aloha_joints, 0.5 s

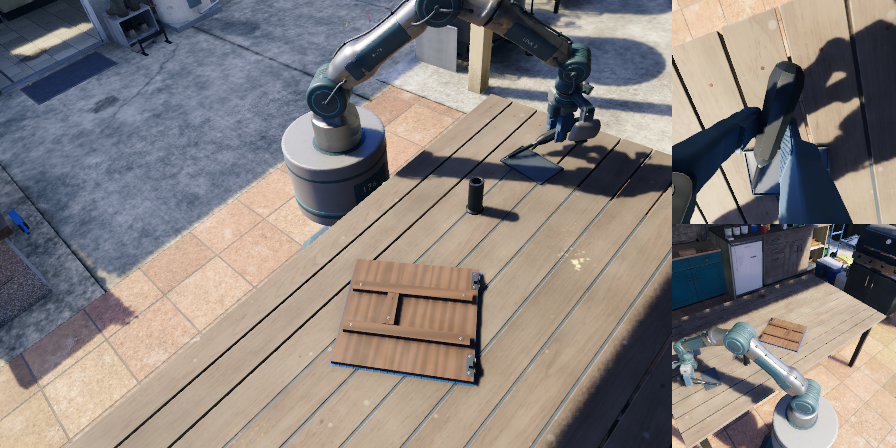R joints -32 45 79 8 54 150, 573 376 814, -4 11 -99, 84 -53 -9, 29. Torso joints 58. Base. Camera 1053 -800 1770, -57 40 -72, 69 71 -15
[-0.564, 0.790, 1.377, 0.139, 0.942, 2.618, 0.32, 0.058, 0.000, 0.000, 0.000]

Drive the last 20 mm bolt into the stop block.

[-0.461, 0.941, 1.160, 0.428, 1.262, 2.279, 0.00, 0.058, 0.000, 0.000, 0.000]
